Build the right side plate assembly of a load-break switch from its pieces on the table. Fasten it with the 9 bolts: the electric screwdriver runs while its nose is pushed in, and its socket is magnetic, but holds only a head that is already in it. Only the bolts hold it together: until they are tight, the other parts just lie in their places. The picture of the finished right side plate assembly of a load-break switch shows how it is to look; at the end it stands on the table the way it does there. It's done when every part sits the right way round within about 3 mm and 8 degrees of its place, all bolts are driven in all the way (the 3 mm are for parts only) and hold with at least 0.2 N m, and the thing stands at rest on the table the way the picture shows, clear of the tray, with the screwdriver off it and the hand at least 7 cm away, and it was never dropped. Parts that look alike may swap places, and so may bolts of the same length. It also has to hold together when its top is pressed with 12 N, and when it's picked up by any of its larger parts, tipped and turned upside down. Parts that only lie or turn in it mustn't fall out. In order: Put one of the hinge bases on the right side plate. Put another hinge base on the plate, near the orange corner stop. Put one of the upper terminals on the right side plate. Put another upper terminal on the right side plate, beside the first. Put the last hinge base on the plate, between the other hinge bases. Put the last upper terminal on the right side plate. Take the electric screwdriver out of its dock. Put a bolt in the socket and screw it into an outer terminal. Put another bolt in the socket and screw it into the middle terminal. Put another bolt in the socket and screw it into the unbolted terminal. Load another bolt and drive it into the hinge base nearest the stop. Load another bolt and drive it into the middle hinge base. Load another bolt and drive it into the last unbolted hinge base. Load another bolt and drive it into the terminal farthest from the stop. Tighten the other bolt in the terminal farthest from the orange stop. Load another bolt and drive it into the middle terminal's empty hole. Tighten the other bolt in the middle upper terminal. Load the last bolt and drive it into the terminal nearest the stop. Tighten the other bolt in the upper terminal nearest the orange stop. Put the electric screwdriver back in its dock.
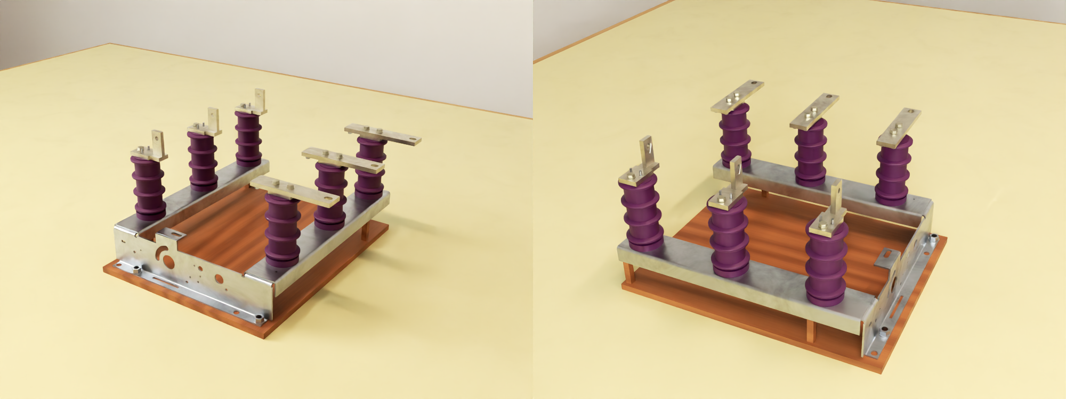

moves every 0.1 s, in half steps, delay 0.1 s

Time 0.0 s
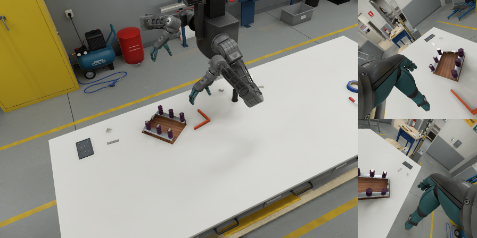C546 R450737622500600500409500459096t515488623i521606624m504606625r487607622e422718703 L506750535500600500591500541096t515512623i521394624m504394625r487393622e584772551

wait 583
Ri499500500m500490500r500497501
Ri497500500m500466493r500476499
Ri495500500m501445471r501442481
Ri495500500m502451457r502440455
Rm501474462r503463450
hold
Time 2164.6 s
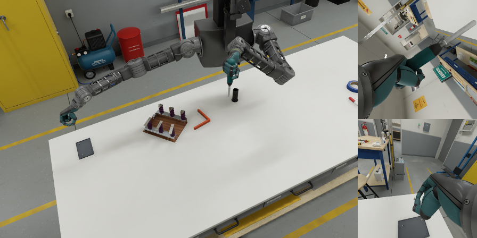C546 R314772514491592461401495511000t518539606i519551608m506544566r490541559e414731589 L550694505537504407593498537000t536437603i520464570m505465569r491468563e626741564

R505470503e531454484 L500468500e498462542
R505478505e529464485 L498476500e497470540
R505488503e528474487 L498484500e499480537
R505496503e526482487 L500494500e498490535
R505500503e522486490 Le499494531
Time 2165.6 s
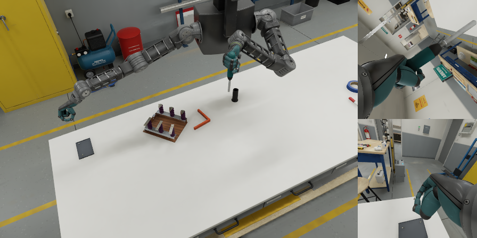C546 R315765515490591460401493511000t518539606i519551608m506544566r490541559e418721587 L550686505538504407593498538000t536437603i520464570m505465569r491468563e627732570

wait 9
Li502492487
hold
hold
hold
R502500500
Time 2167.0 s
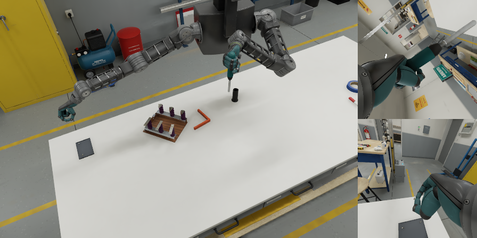C546 R315765515489591460401493511000t518539606i519551608m506544566r490541559e418722587 L550686505538504407593498538000t536437603i520464570m506465569r491468563e626732569

R507504502 Li501492487m500489490
R515508509
R524514515
R531516519
R539522523
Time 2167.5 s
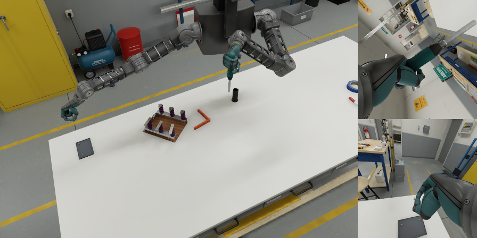C546 R319767517489591460401493511000t518539606i519551608m506544566r490541559e418727593 L550686505538504407593498538000t536437603i520464570m506465569r491468563e626732569

R542522529
R543524531
R542524529
R542522527
R542522527
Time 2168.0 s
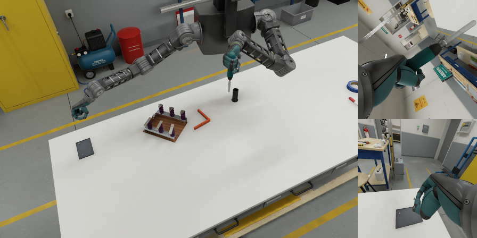C546 R330773525489591460401493511000t518539606i519551608m506544566r490541559e422742607 L550686505538504407593498538000t536437603i520464570m506465569r491468563e626732569

R542524527
R542524527e521530544
R542524529
R542524529
R542524527
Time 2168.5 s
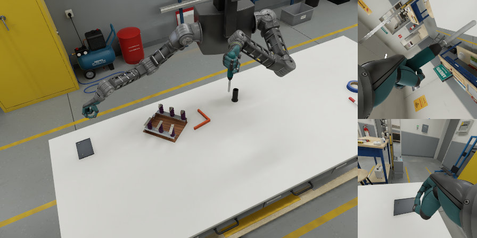C546 R342779533489591460401493511000t518539606i519551608m506544566r490541559e428751619 L550686505538504407593498538000t536437603i520464570m506465569r491468563e626732569

R542522527
R542522527
R544522526
R544524526e528516540 Lm499489489
R542524529
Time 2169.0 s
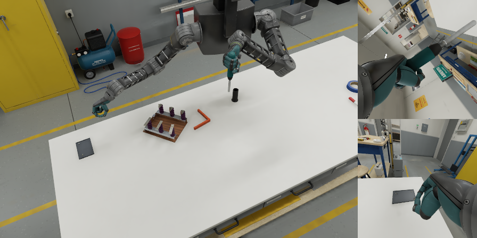C546 R354785541489591460401493511000t518539606i519551608m506544566r490541559e436759629 L550686505538504407593498538000t536437603i520464570m506465569r491468563e626732569

R542524529
R542524527
R542524527 Lm500489489
R542522527
R542522529
